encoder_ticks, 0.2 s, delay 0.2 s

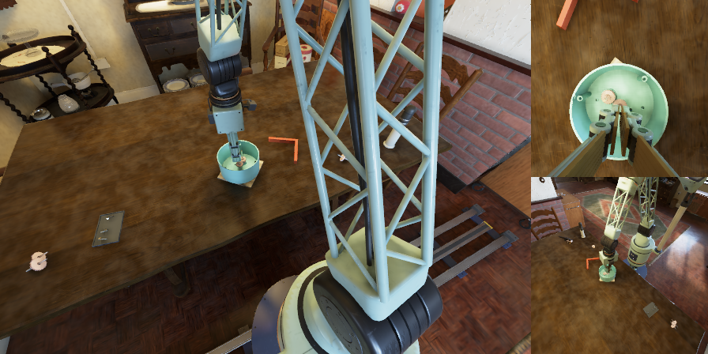R joints -6 27 129 -3 23 -67, 599 56 88, 2 -2 -100, -97 23 -2, 3. Torso joints 7. Base. Camera 49 180 670, 56 -25 -79, -41 -91 0
1975,2350,3520,2014,2308,1281,3,7,0,0,2048

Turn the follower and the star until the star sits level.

1986,2352,3513,2049,2319,1213,0,7,0,0,2048
